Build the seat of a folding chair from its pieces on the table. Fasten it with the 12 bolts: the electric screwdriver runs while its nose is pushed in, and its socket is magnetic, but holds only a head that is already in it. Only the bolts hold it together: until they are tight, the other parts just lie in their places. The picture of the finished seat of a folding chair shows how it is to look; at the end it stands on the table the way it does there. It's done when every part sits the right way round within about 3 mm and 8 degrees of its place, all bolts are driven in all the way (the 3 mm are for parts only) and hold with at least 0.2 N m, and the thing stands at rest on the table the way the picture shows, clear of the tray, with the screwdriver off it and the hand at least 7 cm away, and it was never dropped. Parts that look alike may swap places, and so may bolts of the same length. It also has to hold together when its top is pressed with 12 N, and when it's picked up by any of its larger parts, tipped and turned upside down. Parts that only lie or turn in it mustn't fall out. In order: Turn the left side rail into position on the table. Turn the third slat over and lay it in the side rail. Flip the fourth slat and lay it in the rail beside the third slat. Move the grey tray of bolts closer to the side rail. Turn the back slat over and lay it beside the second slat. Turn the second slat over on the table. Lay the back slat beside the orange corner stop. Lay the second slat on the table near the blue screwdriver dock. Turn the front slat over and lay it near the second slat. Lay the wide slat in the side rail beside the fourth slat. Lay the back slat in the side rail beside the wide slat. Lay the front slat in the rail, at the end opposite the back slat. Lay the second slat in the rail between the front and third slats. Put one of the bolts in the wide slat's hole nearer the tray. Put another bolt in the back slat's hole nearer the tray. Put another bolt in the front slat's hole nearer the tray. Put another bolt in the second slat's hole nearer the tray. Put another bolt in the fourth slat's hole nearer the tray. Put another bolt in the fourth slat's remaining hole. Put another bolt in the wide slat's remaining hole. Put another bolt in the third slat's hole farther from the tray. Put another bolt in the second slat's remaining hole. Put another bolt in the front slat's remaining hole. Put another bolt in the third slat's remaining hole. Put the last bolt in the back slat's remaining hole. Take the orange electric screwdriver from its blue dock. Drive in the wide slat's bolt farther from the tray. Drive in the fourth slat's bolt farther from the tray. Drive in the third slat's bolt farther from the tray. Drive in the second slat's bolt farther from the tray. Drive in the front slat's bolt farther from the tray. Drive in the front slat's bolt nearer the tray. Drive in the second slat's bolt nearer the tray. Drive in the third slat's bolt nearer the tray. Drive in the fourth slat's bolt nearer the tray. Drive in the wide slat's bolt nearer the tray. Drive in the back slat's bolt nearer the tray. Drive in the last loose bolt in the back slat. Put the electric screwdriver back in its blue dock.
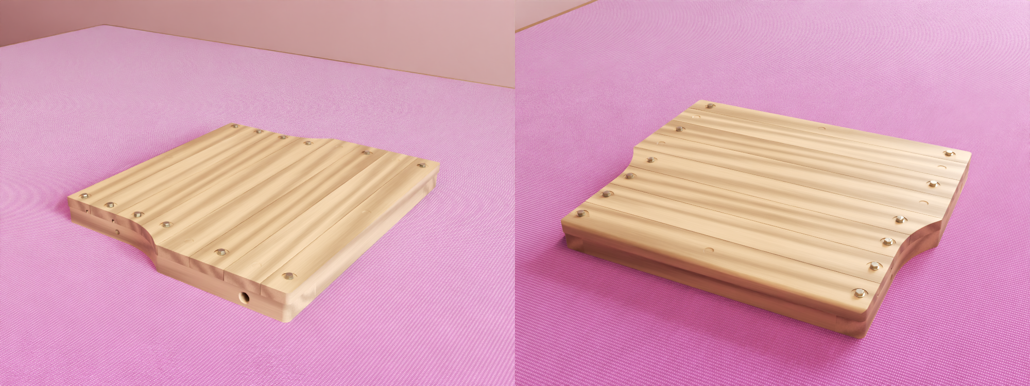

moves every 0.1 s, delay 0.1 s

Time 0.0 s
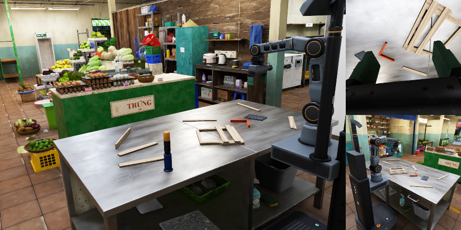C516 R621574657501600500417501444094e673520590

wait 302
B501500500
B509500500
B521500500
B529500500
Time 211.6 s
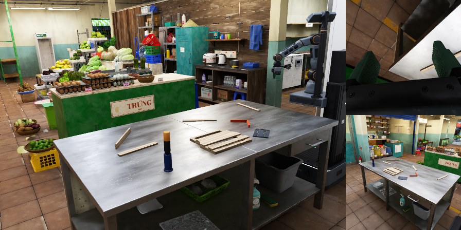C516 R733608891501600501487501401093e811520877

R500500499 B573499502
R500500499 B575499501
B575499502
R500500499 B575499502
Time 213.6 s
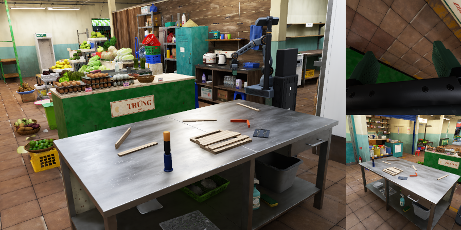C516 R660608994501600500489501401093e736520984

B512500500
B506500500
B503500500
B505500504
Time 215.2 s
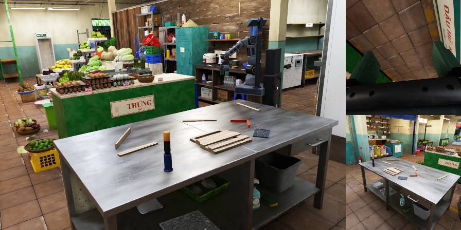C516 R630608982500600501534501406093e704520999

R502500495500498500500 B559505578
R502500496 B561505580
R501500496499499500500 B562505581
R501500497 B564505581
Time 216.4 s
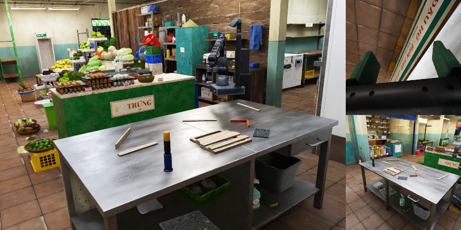C516 R592608941499600501590501457093e628520999

R498500501500501500500 B557505573
R497500501500501500500 B553504567
R497500502500502500500 B550504563
R495500502500502500500 B546504559
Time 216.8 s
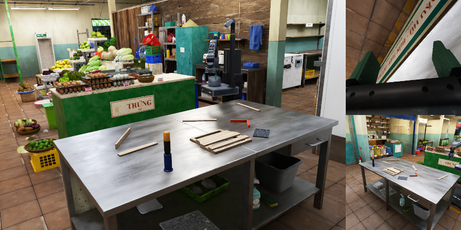C516 R586608926499600500597501476093e607520999

R495500501500502500500 B543503554
R494500501500502500500 B539503546
R492500502500503500500 B535502541
R491500502500503500500 B529502535
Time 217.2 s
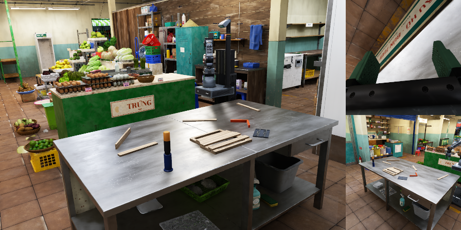C516 R583608914499600500599501490093e592520991

R492499502500503500500 B524502528
R492500502 B520501521
R491500502500503500500 B515501515
R490500502500503500500 B510501510
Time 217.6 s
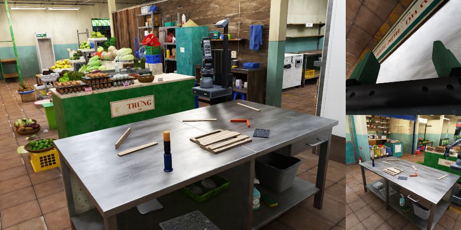C516 R579608907500600500600500495093e584520984

R492499503500503501500
R493500502500502501500
R494500501500502500500
hold
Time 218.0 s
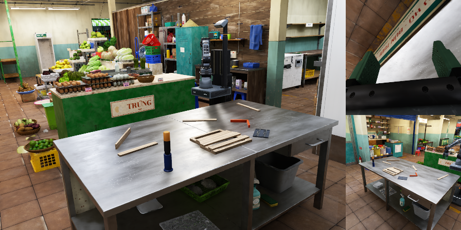C516 R575608907499600500600501491093e582520982

hold
hold
hold
hold
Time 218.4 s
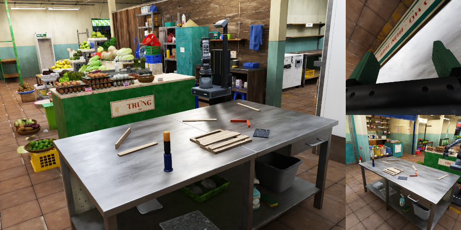C516 R574608907499600501600501491093e582520982

R499500501
hold
hold
B500500500
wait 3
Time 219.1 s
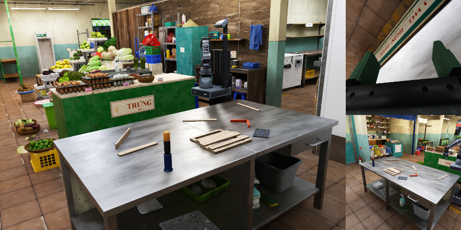C516 R574608907499600501600501491093e582520982

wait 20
B502500499
B510500497
R497500500500501500500 B522500493
R494501500 B534499486
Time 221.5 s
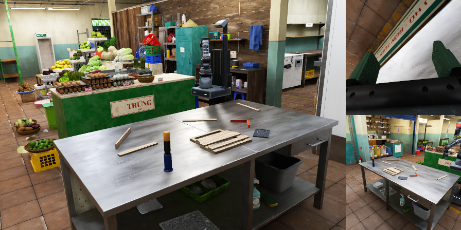C516 R574608906499600500600501491093e580520981

R491501501500502500500 B544499479
R491500502500503500500 B553498478
R494500501 B559498478
R497500500 B564498478
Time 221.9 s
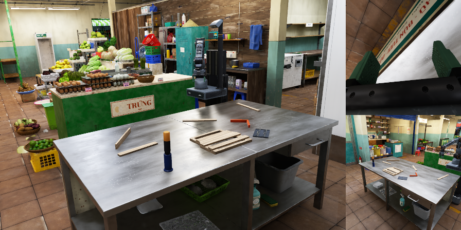C516 R552608897499600500599501484093e565520972

B565498479
R499500500 B564498479
B561498480
R501500500 B554498483
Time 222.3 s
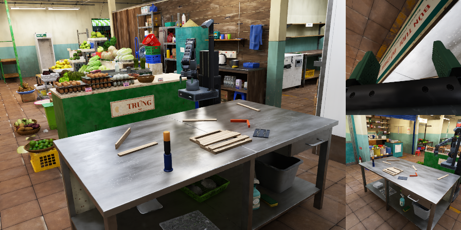C516 R522608884499600501597501478093e540520958

R503500500 B546498486
R505499500500499500500 B536499491
R506499499500498500500 B525499496
R507500498500498500500 B512499498
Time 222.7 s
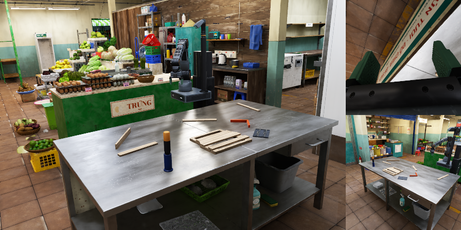C516 R501608875499600501596501474093e522520948

R507500499500498500500 B507499501
R505499499 B512499504
R502500498500499500500 B525499506
R502501498500498500500 B537499508
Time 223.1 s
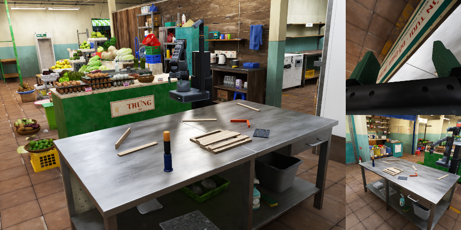C516 R499608873499600501597501476093e517520946

R502501498 B547500511
R504500498500499500500 B554500514
R503500498 B560500514
B564500514
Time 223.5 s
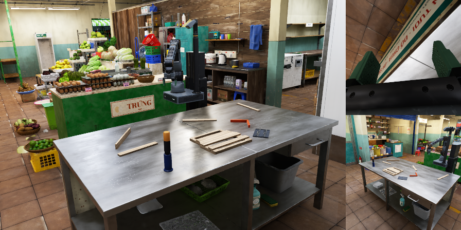C516 R486608862499600501598501480093e501520936

B565501515
R501500500500499500500 B563501514
B559501512
R499499500500500500500 B553500510
